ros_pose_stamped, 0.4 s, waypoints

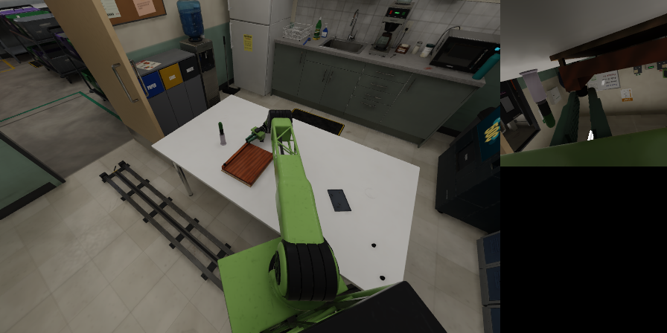R 966 -135 66, -34 93 -15, -94 -34 1, 17. Base. Head -19 50. Camera 13 169 964, 61 -21 -77, -33 -94 0
pose: {position: {x: 0.9660, y: -0.1348, z: 0.0656}, orientation: {x: -0.619, y: 0.437, z: 0.536, w: 0.372}}
gripper: {position: 0.0167}
base: {forward: 0.0000, left: 0.0000, turn_left: 0.000}
head: {pan: -0.335, tilt: 0.872}

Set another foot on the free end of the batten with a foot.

pose: {position: {x: 0.9665, y: -0.1331, z: 0.0610}, orientation: {x: -0.619, y: 0.437, z: 0.536, w: 0.372}}
gripper: {position: 0.0119}
base: {forward: 0.0001, left: 0.0000, turn_left: 0.000}
head: {pan: -0.333, tilt: 0.872}
